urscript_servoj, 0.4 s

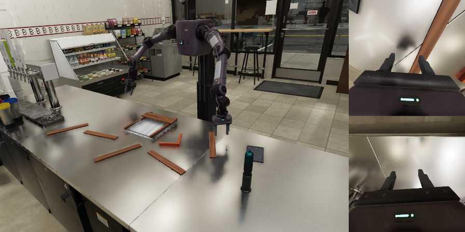R joints 55 61 -88 82 -40 -22 81, 521 -394 115, 33 -8 -94, -32 93 -19, 60. L joints 53 59 -106 35 -43 25 -41, 369 642 56, 0 0 -100, 87 -50 0, 64. Torso joints 882. Base. Camera 1289 1473 751, -51 -75 -42, -81 59 -6
servoj([0.9534, 1.0733, -1.5299, 1.4334, -0.7055, -0.3765, 1.4147]) # right
rq_move(117) # right
servoj([0.9193, 1.0373, -1.8558, 0.6115, -0.7438, 0.4372, -0.7099]) # left
rq_move(108) # left
set_torso([0.882])
set_base([0.000, 0.000, 0.0000])

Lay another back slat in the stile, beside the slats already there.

servoj([0.9537, 1.0707, -1.5296, 1.4285, -0.7059, -0.3741, 1.4136]) # right
servoj([0.9209, 1.0373, -1.8559, 0.6140, -0.7454, 0.4345, -0.7092]) # left
set_base([-0.017, 0.094, -0.1574])
